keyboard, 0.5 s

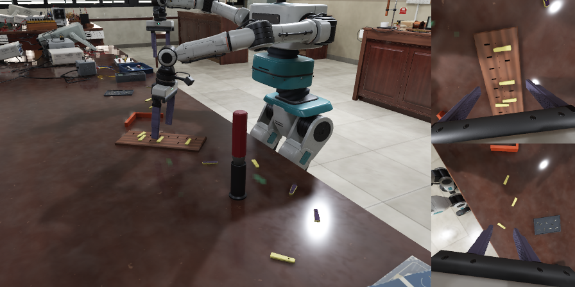R -276 275 1736, -2 100 -4, -98 -1 18, 57. L -193 434 1118, -15 99 4, -21 0 -98, 128. Base. Camera 489, 0 40 91, 100 0 0

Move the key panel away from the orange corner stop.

R> a45 f62 w71 k1 e33 j1 x12 L> f5
